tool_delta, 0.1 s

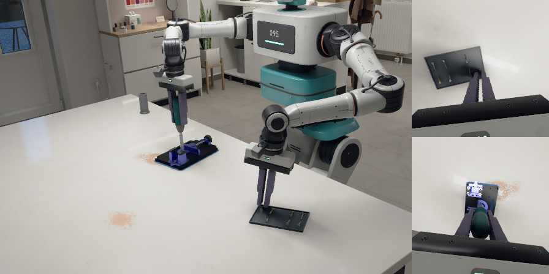R -129 554 1500, 1 100 0, -73 1 69, 35. L 123 675 1120, -12 99 6, -89 -13 43, 9. Base. Camera 703, -2 38 92, 100 6 0

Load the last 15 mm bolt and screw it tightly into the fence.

R500500500499501500490 L501499505500500500501 B500500500
